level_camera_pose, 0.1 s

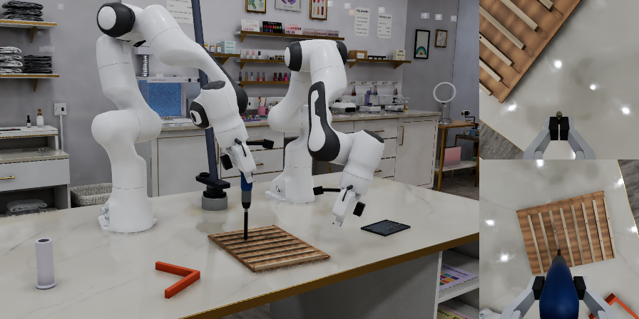R 24 295 1396, 34 94 9, 24 1 -97, 34. L 303 439 1418, -32 95 0, 38 13 92, 2. Camera 509, 0 17 98, 100 -1 0
R506574599534594509524501403034 L576610605468595500538513592002

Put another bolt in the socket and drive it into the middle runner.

R506574599534594509524501403000 L565610598457590499526514596003
